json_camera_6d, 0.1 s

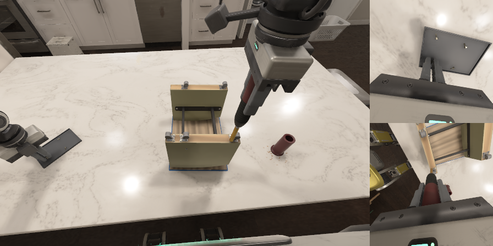R 123 -41 300, 0 60 80, 7 -80 60, 30. L -509 122 567, 1 60 80, 62 -63 47, 6. Base. Head -4 53. Camera 1308, 0 -60 -80
{"right": {"position": [0.123, -0.041, 0.300], "rotation": [-0.998, -0.056, 0.042, 0.069, -0.798, 0.599], "gripper": 0.030}, "left": {"position": [-0.509, 0.122, 0.567], "rotation": [-0.782, -0.495, 0.379, 0.623, -0.627, 0.467], "gripper": 0.006}, "base": [0.000, 0.000, 0.000], "head": [-0.069, 0.923]}

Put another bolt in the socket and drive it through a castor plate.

{"right": {"position": [0.123, -0.039, 0.303], "rotation": [-0.998, -0.056, 0.040, 0.069, -0.797, 0.600], "gripper": 0.020}, "left": {"position": [-0.513, 0.120, 0.573], "rotation": [-0.777, -0.501, 0.382, 0.630, -0.622, 0.465], "gripper": 0.004}, "base": [0.000, 0.000, 0.000], "head": [-0.069, 0.922]}
